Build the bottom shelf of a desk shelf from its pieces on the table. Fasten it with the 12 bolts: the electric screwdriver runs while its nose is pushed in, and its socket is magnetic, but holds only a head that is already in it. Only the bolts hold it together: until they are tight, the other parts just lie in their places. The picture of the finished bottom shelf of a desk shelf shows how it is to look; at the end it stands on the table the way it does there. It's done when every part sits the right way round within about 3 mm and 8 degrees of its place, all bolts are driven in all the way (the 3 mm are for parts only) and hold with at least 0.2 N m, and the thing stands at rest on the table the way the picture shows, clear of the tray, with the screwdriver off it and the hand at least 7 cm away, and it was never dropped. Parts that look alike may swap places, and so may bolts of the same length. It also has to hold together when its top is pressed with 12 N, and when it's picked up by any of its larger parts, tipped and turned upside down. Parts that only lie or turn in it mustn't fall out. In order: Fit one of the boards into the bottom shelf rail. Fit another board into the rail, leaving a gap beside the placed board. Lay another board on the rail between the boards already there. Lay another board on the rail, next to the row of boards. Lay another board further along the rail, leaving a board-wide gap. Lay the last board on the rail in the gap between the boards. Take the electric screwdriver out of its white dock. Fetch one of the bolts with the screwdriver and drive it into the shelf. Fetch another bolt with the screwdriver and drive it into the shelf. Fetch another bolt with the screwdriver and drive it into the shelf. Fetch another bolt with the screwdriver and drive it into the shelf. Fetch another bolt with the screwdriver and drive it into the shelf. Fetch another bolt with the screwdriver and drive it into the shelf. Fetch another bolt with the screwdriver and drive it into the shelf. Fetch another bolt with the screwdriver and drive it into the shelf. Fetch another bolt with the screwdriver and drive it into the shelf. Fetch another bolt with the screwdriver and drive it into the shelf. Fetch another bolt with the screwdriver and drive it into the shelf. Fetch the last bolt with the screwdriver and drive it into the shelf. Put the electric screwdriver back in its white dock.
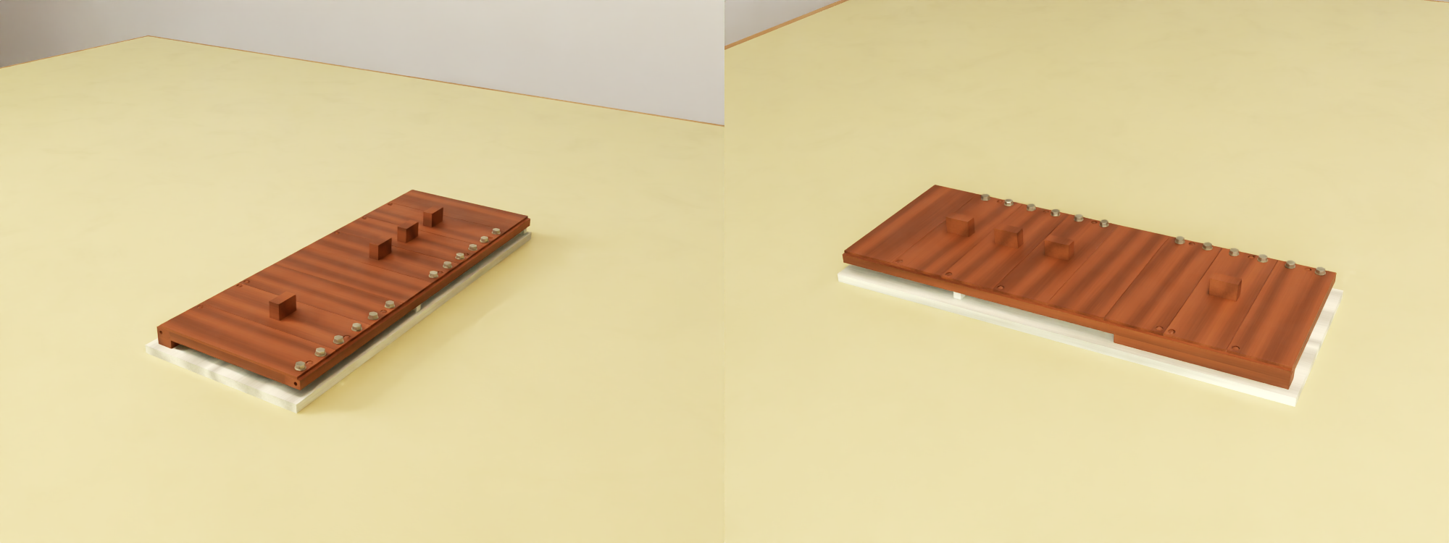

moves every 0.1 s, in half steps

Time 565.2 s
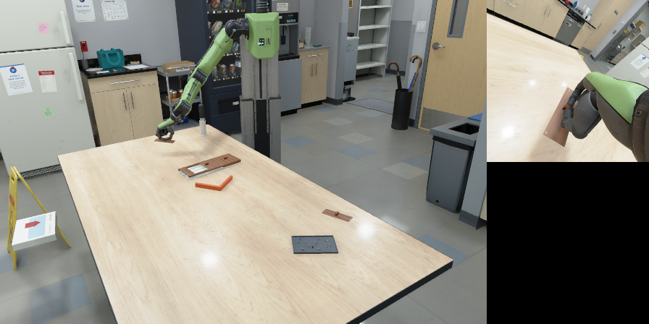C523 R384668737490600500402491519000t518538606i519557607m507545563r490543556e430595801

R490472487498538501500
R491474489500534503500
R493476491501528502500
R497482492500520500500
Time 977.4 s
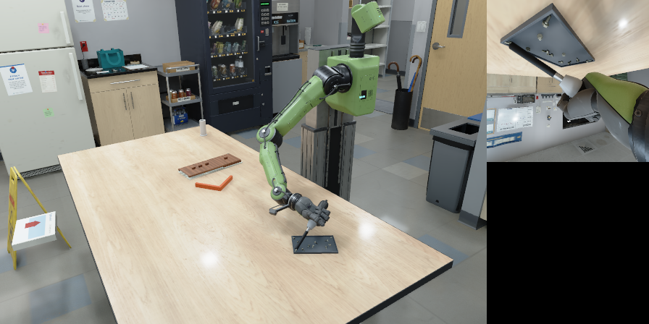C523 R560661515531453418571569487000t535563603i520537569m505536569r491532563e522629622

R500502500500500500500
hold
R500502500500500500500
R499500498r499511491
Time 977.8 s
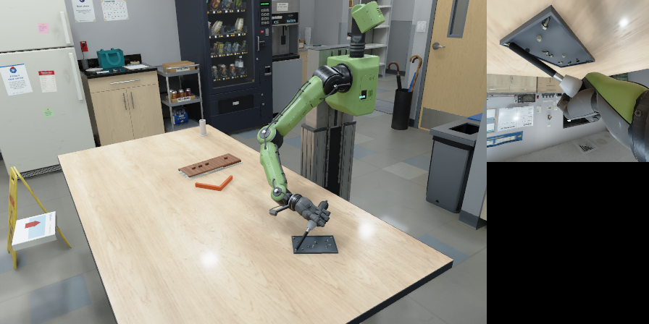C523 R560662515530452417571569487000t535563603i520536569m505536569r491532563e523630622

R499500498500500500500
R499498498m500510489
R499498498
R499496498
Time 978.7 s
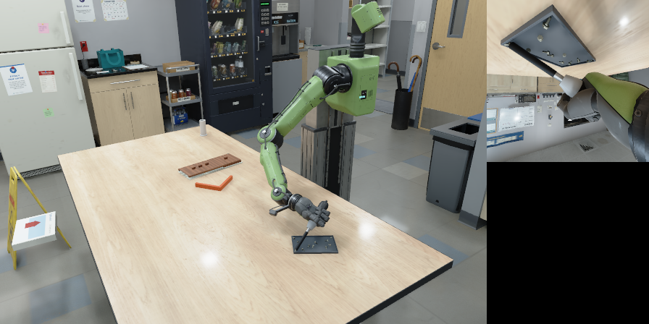C523 R560662515530453417572569487000t535563603i520537569m505536569r491532563e523630622

Rr498511490
R499494498
R499494498m500510488
hold
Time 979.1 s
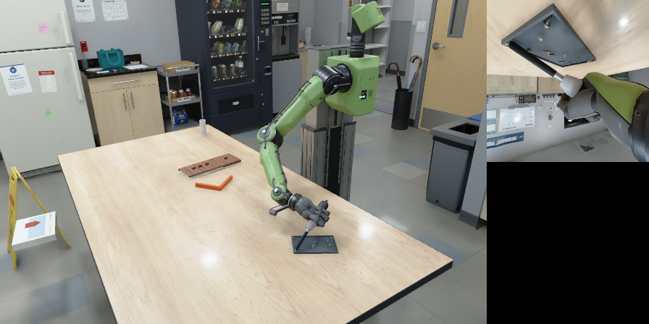C523 R560661514530453417572569487000t535563603i520537569m506536569r490532563e523629622

hold
R498494501
hold
R500496503i501508488r499511491
R502496503
R504496505500496503500
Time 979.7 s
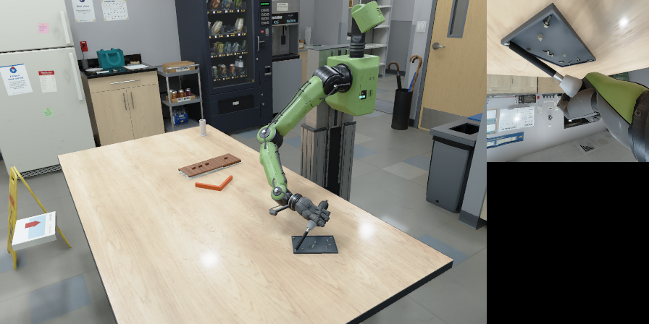C523 R560661514530453417571569487000t535563603i520537569m506536569r491532563e523629622

R504494505
R505494506501496504500m499510488
R508492507501496504500
R509492505502496503500r500511491
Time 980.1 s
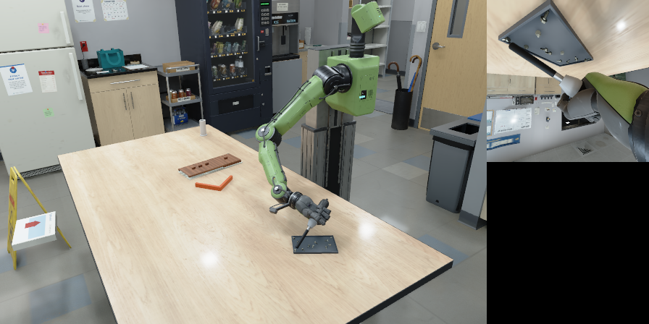C523 R561660516533454417570570489000t535563603i520537569m505536569r491532563e521628622

R505494504504496502500m500510488
R504494502
R501496502502498503500
hold
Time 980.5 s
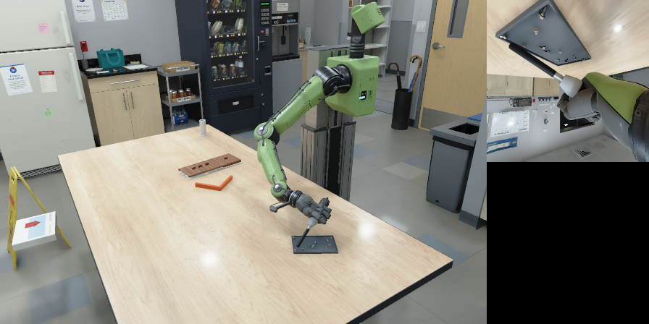C523 R562660516535456417570571491000t535563603i520537569m505536569r491532563e519626622

R501498502
hold
Rr499511491
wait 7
Rr498511491
hold
Rm501510488
hold
hold
hold
Rr499511491
Rm500510488
hold
hold
hold
hold
Rr500511491
hold
hold
Rm499510488
hold
hold
hold
hold
Rr499511490
hold
Rm500510487
hold
hold
hold
Rr498511491
hold
hold
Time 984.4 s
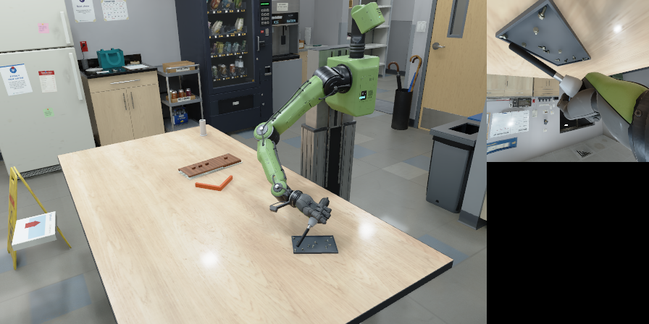C523 R562660516535456417569572492000t535563603i520536569m505535569r490532563e519626622

hold
Rm501510488
Rr499512491
hold
Rm500510488
hold
hold
hold
hold
hold
Rr499512491
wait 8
Rm499510489
hold
Ri501507487
Rr500511491
hold
hold
Rm500510488
hold
hold
hold
Rr499511490
Rm501510488
hold
hold
hold
hold
hold
Rm500510488r498511491
Ri501508488
hold
hold
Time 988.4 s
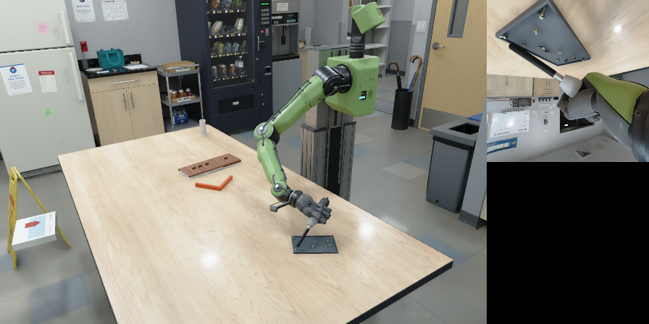C523 R562660516535456417569572492000t535563603i520536569m505536569r490532563e519626622

hold
Rm499510488
hold
hold
Rr499512491
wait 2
Rm500510488
hold
R503494500
R499490496504500499500r500511491
R492484486509502495500m501510488
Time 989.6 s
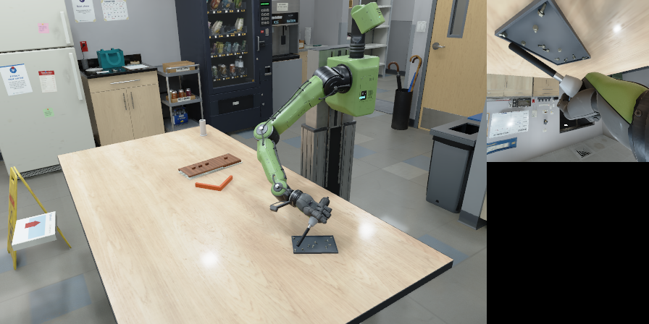C523 R562659516535457417570571492000t535563603i520537569m505536569r491532563e519625622

R485478474513504490500
R479470463518506484500
R474466457521506478500
R471464456523508477500
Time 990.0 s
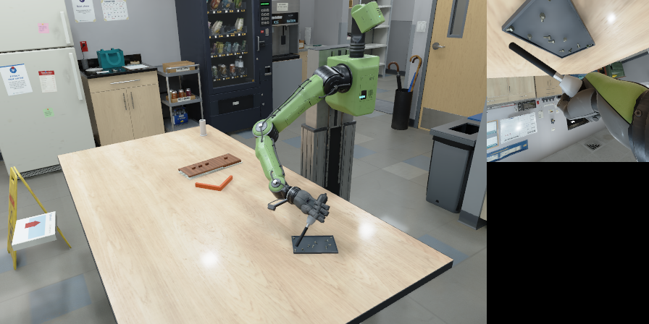C523 R557654508528463411577564498000t535563603i520537569m506536569r491532563e518621617

R470466458523508474500
R469468461523510474500m500510488
R469472463523510474500r499511491
R471476466520512474500
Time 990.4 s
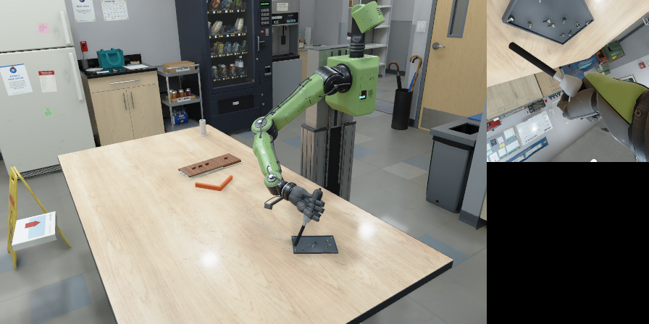C523 R550648500516475405588548501000t535563603i520537569m506536569r491532563e517617612

R472480471520512474500
R473484475522512473500
R474488477522512473500m499510488
R473490478519512472500r498511491
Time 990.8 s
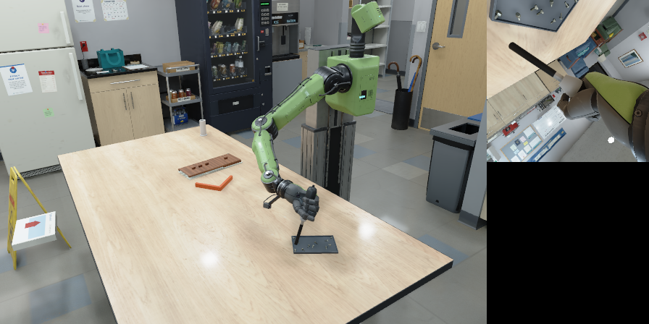C523 R544645494505486401595532500000t535563603i520537569m506536569r491532563e517615610

R472494481519512472500
R475498484519512472500
R477502487518512474500
R481506492516510478500
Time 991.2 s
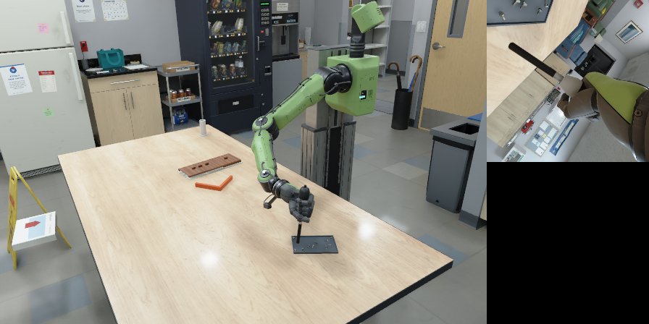C523 R538646490493501400599511493000t535563603i520536569m505536569r490532563e518615608

R486504495511508484500
Rm500510488
hold
hold
R501498502502500499500r500511490
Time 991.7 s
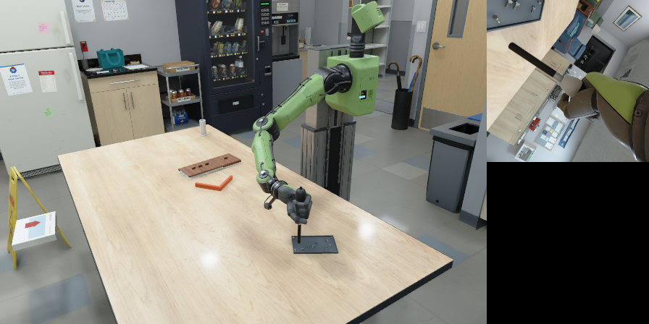C523 R536647489490506401599504490000t535563603i520536569m505536569r490532563e518615608

Rm501510488
hold
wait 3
R498498501 B500500496
R487500503 B500500488
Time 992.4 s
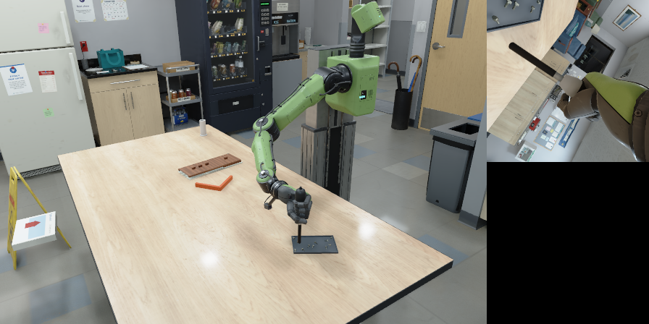C523 R536647489490506401599503490000t535563603i520537569m506536569r491532563e518615608

R470502503503502500500m500510488r499512491 B500500480
R465502504 B500500483
R488500501
R520496497
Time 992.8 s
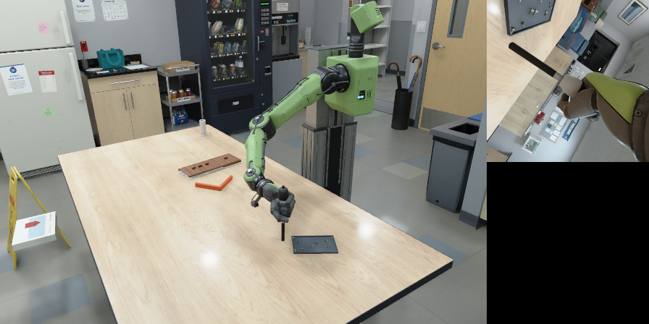C523 R522647494485506401599503485000t535563603i520537569m506536569r491532563e515614612

R536494495500498500500m499510488
R527494499r498511491
R511496501
hold
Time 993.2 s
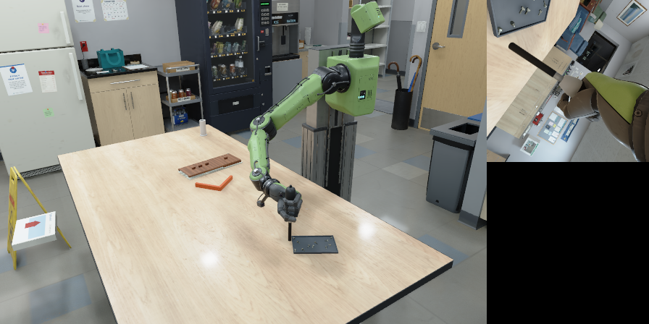C523 R528647493485506401599503486000t535563603i520536569m505536569r490532563e515615612

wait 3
Rm500510488
hold
Rr499511491
hold
hold
Ri502507488m501510488r500512491
R500500500
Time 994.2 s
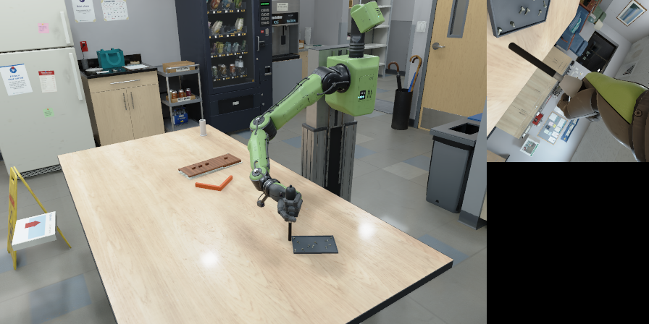C523 R528647493486506401599503486000t535563603i520536569m505536569r491532563e515615612

R502506499499502498500
R503514498497504500500
R503522500498506501500
R502522503500504500500
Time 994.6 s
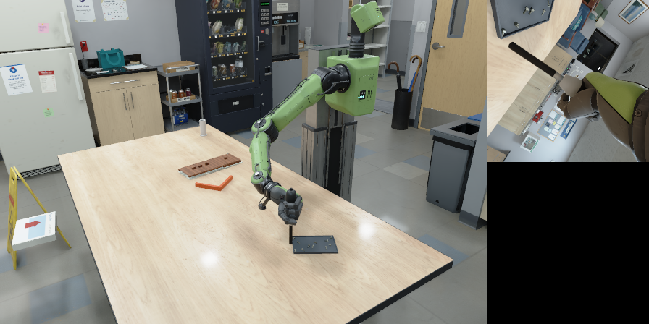C523 R528649493484504401599503484000t535563603i520536569m506536569r491532563e517618612

R501514504
Rm499510488
Rr498511491
Ri501508488
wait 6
Ri501508488m500510488
hold
hold
hold
hold
hold
Rr500511490
Rm501510488
hold
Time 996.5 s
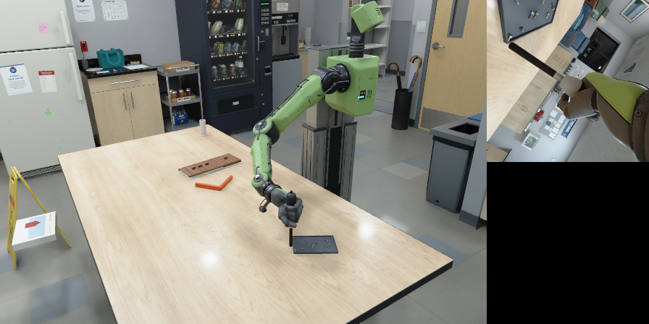C523 R528651493482504402598503482000t535563603i520537569m506536569r491532563e518620612

hold
hold
hold
hold
Rm500510488
Rr499512491
hold
Rm499510488
Rr498511491
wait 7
Rm500510488
hold
Rr499511491
hold
hold
Rm501510488
hold
Rr500512491
hold
hold
hold
Rm500510488
hold
hold
Rr498511490
Rm499510488
hold
hold
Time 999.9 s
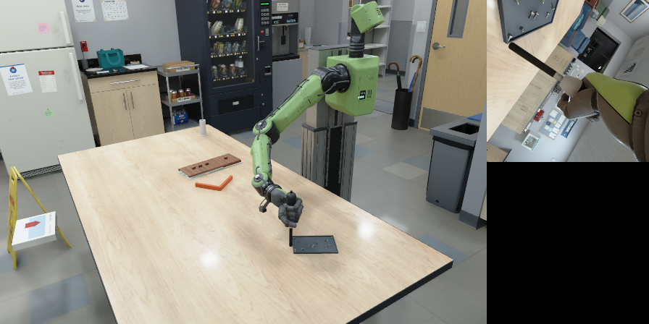C523 R528651493482504402598503482000t535563603i520537569m505536569r491532563e518620612

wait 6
Rm500510488r499512491
hold
hold
hold
hold
hold
Rm501510488
hold
Rr500511491
hold
hold
R502500499502502499500
R504508492502508499500m500510488
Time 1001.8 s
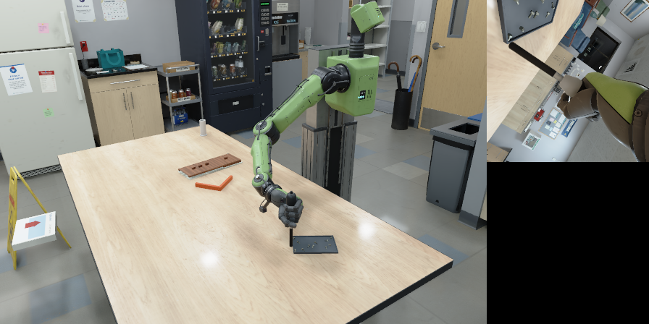C523 R528652493481504402598503481000t535563603i520537569m506536569r491532563e518620612

R506514485503514500500r499511491
R506510488
R505502496500504500500m499510488
hold
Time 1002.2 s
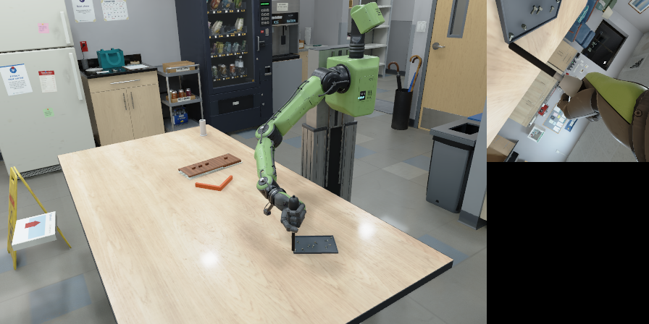C523 R528654491475504403597503475000t535563603i520537569m505536569r491532563e521623611

hold
Rr498511491
R500498500
hold
hold
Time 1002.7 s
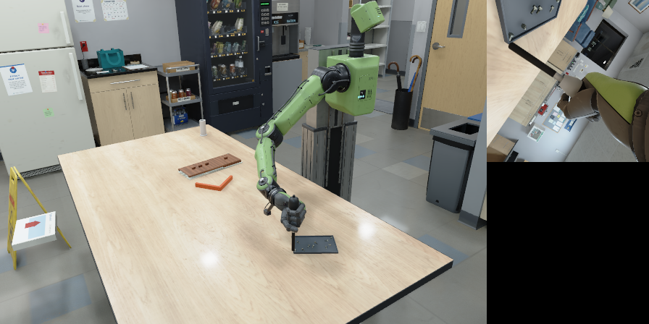C523 R528654491475504403597503475000t535563603i520537569m505536569r490532563e522623611

hold
Rm500510488
hold
hold
Rr499511490
hold
hold
hold
Rm501510488
Rr500512491
hold
hold
hold
Rm500510488
hold
hold
Rr498511491
Rm499510488
hold
hold
hold
Ri501507487
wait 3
Rm500510488
hold
hold
Rr500511491
hold
hold
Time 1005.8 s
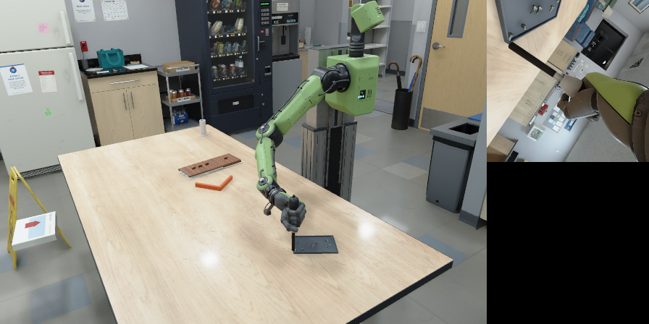C523 R528654491475504403597503475000t535563603i520536569m506536569r491532563e522623611

hold
hold
Rm501510488
Ri501508488
hold
Rr499511490
hold
Rm500510488
hold
hold
Rr498511491
Rm499510488
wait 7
Rr499512491
Rm500510488
hold
hold
hold
Rm501510488r500511491
hold
hold
hold
hold
hold
Rm500510488r499511491
hold
hold
hold
Rm499510488
Rr498511491
hold
hold
hold
hold
R501498502
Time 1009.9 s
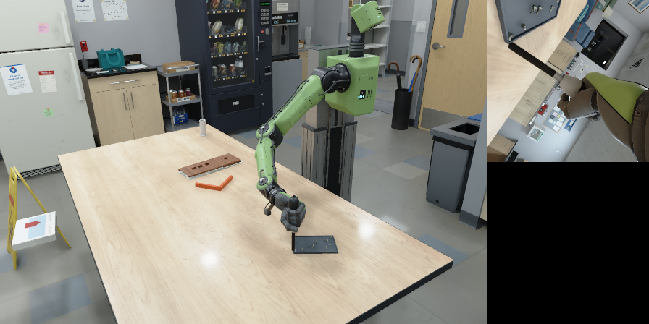C523 R528654491475504403597503475000t535563603i520536569m505536569r490532563e522623611

R511500507503496500500
R520500512503492500500m500510488
R516502511r499511490
R506502505
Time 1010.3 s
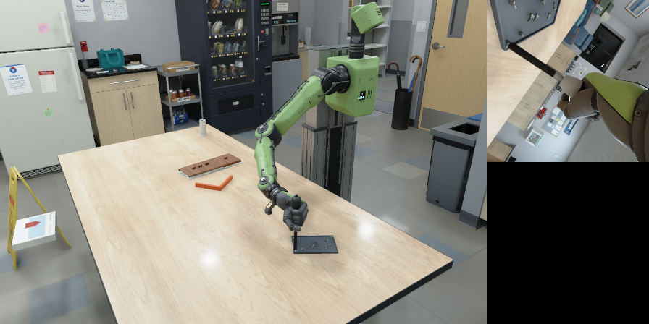C523 R531654492478505402598503478000t535563603i520536569m505536569r490532563e520623612

R501502502
R501502502
R501502502500502500500r500512491
R501502502m501510488
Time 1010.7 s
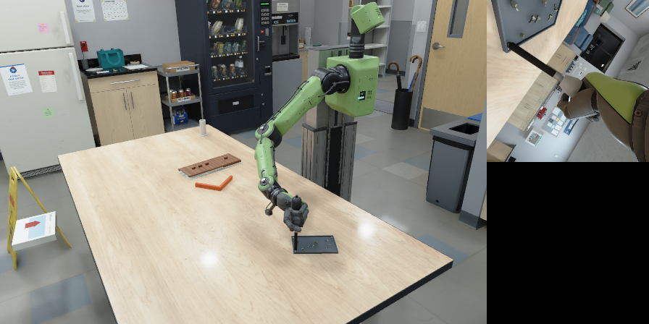C523 R531655492478505403598503478000t535563603i520536569m505536569r491532563e521624612

R505502506502498499500
R510502513502494499500
R506500508
R500500500500502500500
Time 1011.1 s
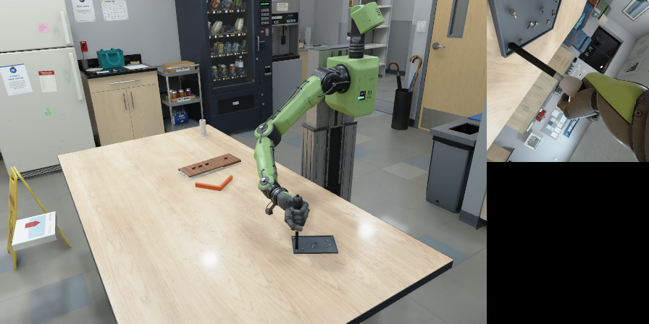C523 R533655494481505402598503481000t535563603i520537569m506536569r491532563e520623613

R496500495
R496500495500504500500m500510488
Rr499511490
hold
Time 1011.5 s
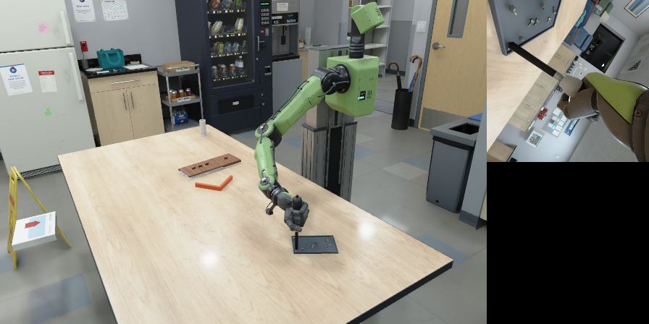C523 R532655493478506403598503479000t535563603i520537569m506536569r491532563e520624613

R501498502498500501500
R502496503498498501500r498511491
Rm499510488
R500494500500498500500
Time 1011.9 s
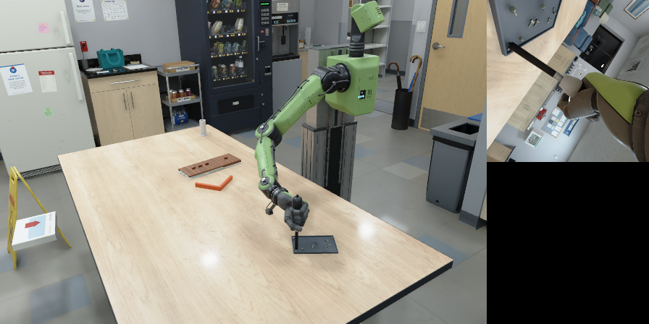C523 R532655493479505402598503479000t535563603i520537569m506536569r490532563e521623613

R500492500
R500490500i502507488
R492492496500502500500
R483494491500506500500
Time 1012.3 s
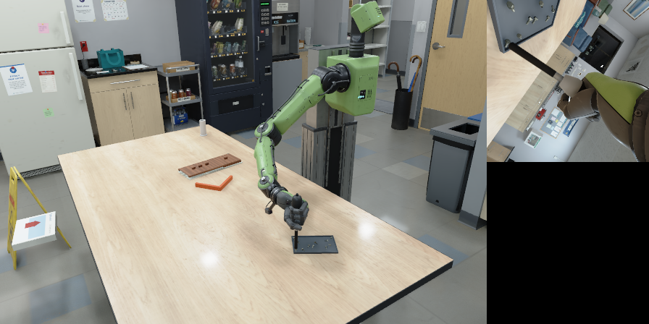C523 R531654493479505402598503479000t535563603i520536569m505536569r490532563e520622612

R484496492
hold
Rm500510488r499512491
hold
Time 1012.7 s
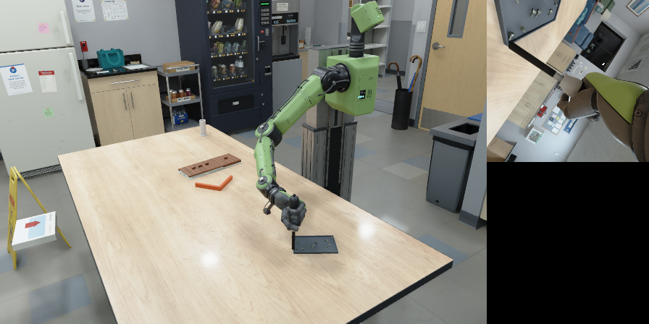C523 R529654492477504403597503477000t535563603i520536569m505536569r491532563e521622612

hold
hold
hold
Ri501508488r500511491
Rm501510488
hold
hold
hold
Rr499511490
Rm500510488
hold
hold
Rm499510488
Rr498511491
hold
hold
Ri501508488
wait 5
Rm500510488
Rr499512491
hold
hold
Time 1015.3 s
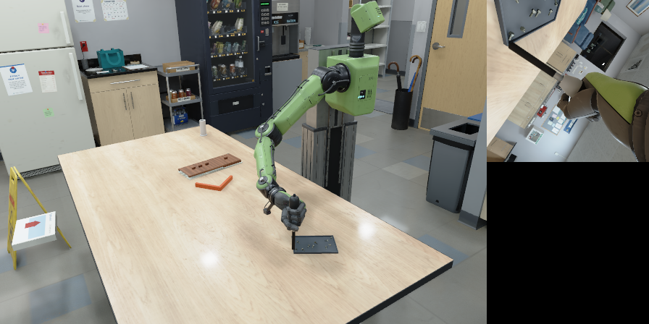C523 R529654492477504403597503477000t535563603i520537569m505536569r491532563e521622612

hold
hold
Rm501510488r500511491
hold
hold
hold
hold
Rm500510488
Rr499511490
hold
hold
Rm499510488
Rr498511491
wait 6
Rm500510488
hold
Rr499512491
hold
hold
hold
Rm501510488
Rr500511491
hold
hold
hold
Rm500510488
hold
Rr499511490
hold
Rm499510488
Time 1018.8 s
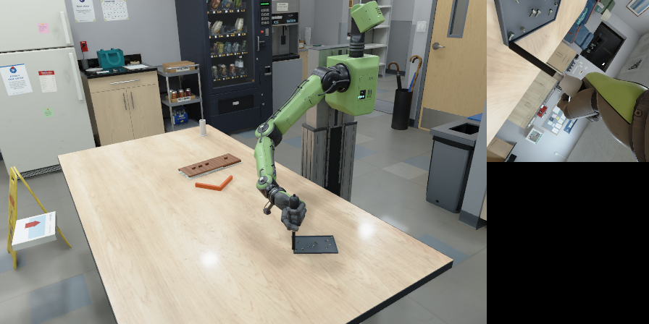C523 R529654492477504403597503477000t535563603i520537569m505536569r491532563e521622612

hold
Rr498511491
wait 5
Rm500510488
hold
hold
Rr499511491
hold
hold
hold
Rm501510488r500512491
hold
hold
hold
hold
Rm500510488
R506498501
R535494503502496499500
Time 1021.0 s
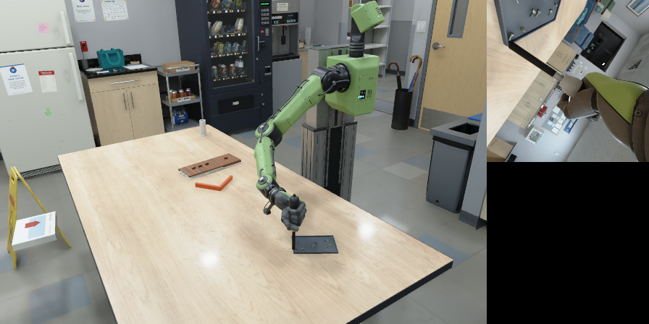C523 R529654492477504403597503477000t535563603i520537569m506536569r491532563e521623612

R571490506502494499500r498511490
R587490508502494499500
R585494508m499510488
R577500508500502500500e520532510
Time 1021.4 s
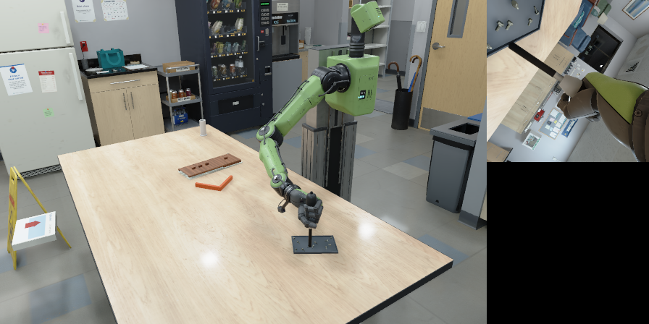C523 R545652493480504402598503480000t535563603i520537569m506536569r491532563e522626614

R571504506500504500500
R548500506
R521502507502500499500
hold
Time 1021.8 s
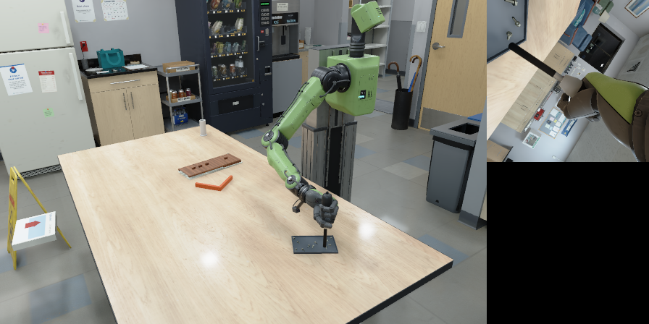C523 R555653493478504403597502478000t535563603i520537569m505536569r491532563e527631615

hold
hold
R501498502
Rm500510488
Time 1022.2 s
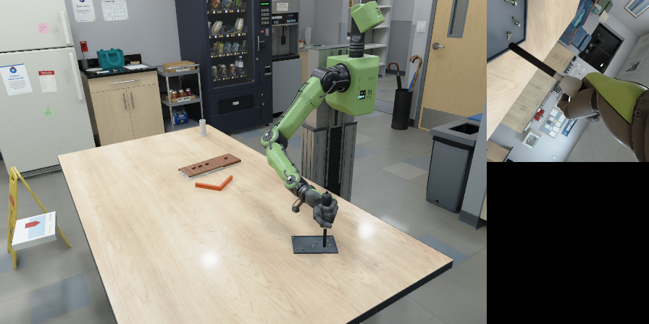C523 R555653493478504403597502478000t535563603i520537569m505536569r491532563e527631615

hold
Rr500512491
hold
Ri501507488
hold
hold
Rm501510488
Rr499511491
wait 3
Rm500510488r498511491
hold
hold
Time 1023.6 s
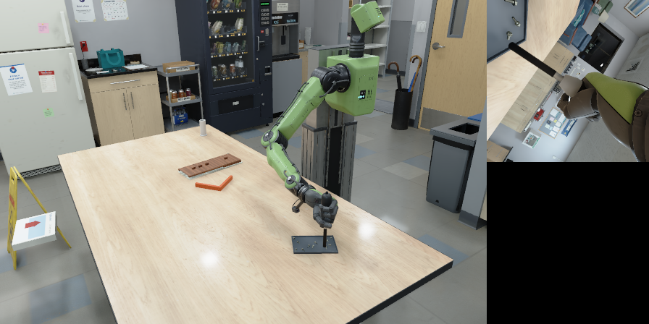C523 R555653493478504403597502478000t535563603i520536569m506536569r491532563e527631615

hold
hold
Rm499510488
hold
hold
hold
hold
Rr499511491
hold
Rm500510488
hold
Rr500512491
hold
hold
hold
Rm501510488
hold
hold
hold
Rm500510488
Rr498511490
hold
hold
hold
hold
Rm499510488
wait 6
Rm500510488
Rr500512491
hold
hold
hold
hold
hold
Ri502507488m501510488r499511491
hold
hold
hold
Rm500510488r498511491
hold
Ri501507488
hold
Rm499510488
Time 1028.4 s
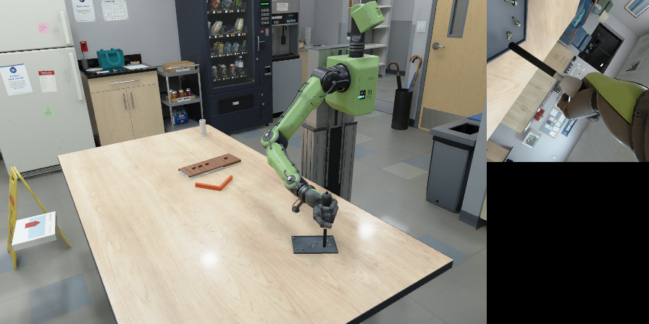C523 R555653493478504403597502478000t535563603i520536569m505536569r490532563e527631615

hold
hold
hold
hold
Ri501508488
hold
hold
Rm500510488r500511491
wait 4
R506500505
R515502513503498500500
R517504515
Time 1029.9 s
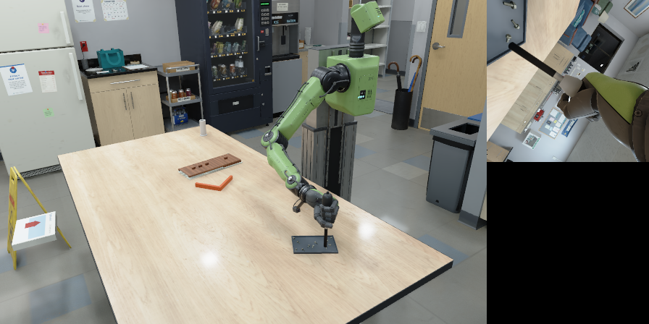C523 R557654494478504402598502478000t535563603i520537569m505536569r491532563e527632615

R509504508r499511491
R502502503m501510488
R500502500
R498502501
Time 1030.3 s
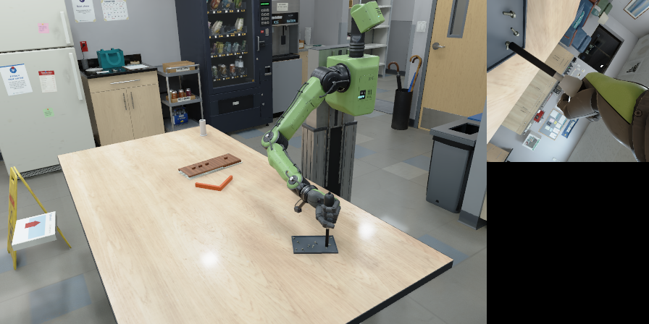C523 R558655495478504402598502479000t535563603i520537569m506536569r491532563e527632616

R498504501
R504502499500502500500m500510488
R510502497500504500500r498511491
R515502493502504499500
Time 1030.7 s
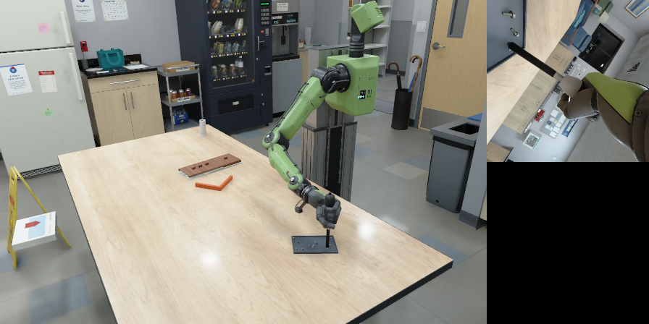C523 R558655495477504403597502477000t535563603i520537569m506536569r491532563e529634616

R517502492502506499500
R517502492m500510488
R517502492500504500500
R512502493
